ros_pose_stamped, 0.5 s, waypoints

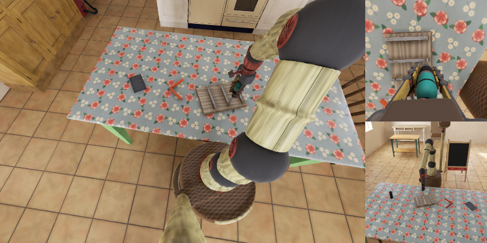R 407 -283 926, 0 0 -100, -100 9 0, 34. Base. Camera 31 170 1623, 38 -13 -91, -31 -95 0
pose: {position: {x: 0.4065, y: -0.2827, z: 0.9265}, orientation: {x: 0.674, y: -0.739, z: 0.001, w: 0.001}}
gripper: {position: 0.0338}
base: {forward: 0.0000, left: 0.0000, turn_left: 0.000}

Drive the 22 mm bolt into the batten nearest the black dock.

pose: {position: {x: 0.4052, y: -0.2832, z: 0.9511}, orientation: {x: 0.698, y: -0.716, z: 0.000, w: 0.002}}
gripper: {position: 0.0000}
base: {forward: -0.0001, left: -0.0001, turn_left: 0.000}
